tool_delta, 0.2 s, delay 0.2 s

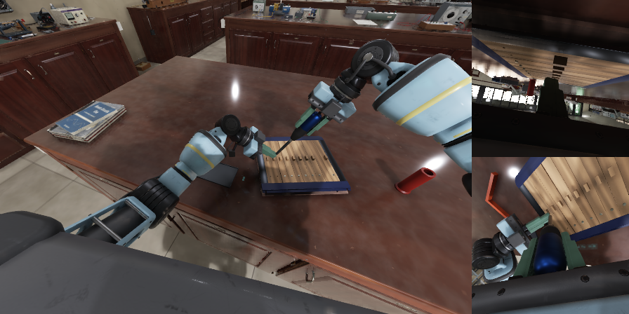R 216 316 391, -42 91 4, 84 40 -36, 35. L 141 453 399, 81 58 -8, 11 -1 99, 0. Base. Head 12 50. Camera 522, 0 76 65, 100 0 0

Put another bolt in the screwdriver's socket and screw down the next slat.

R500500500501500500490 L500500501500500500514 B500500500
